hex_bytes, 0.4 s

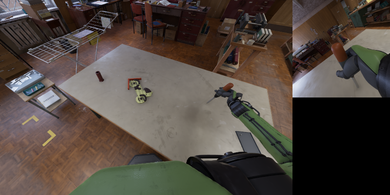R 517 533 451, -40 42 81, 91 8 41, 26, tips 15 28 124, 23 72 125, 6 66 126, -10 40 66. Base. Head -5 54. Camera 1446, 0 81 59, 100 0 0

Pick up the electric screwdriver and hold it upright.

800800800800800800C67801827801800800800800800800800800800800800800800800
